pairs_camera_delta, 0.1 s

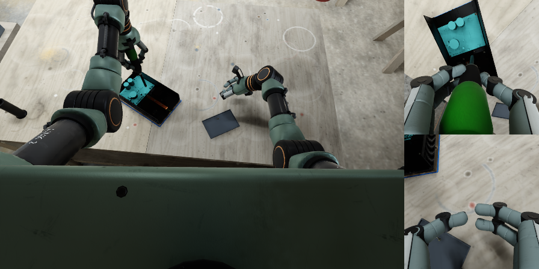R 97 -196 865, -57 -3 82, 60 -70 39, 9, tips 0 -14 129, 12 12 130, -12 12 131. L -252 -275 744, -4 36 93, 83 -50 23, 20, tips 0 19 145, 12 -16 146, -12 -19 146. Base. Camera 830, 0 -36 -93

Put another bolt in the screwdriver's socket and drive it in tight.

R: position x=+0 y=+0 z=+0 grip=+1 thumb thumb_x=+0 thumb_y=+0 thumb_z=+0 index index_x=+0 index_y=+0 index_z=+0 middle middle_x=+0 middle_y=+0 middle_z=+0 | L: position x=+1 y=+2 z=+7 rotation rx=+0.0 ry=+0.2 rz=-0.1 grip=-15 thumb thumb_x=+0 thumb_y=-31 thumb_z=-17 index index_x=+0 index_y=+21 index_z=-9 middle middle_x=+0 middle_y=+27 middle_z=-13 | base forward=+0 left=+0 turn_left=+0.0
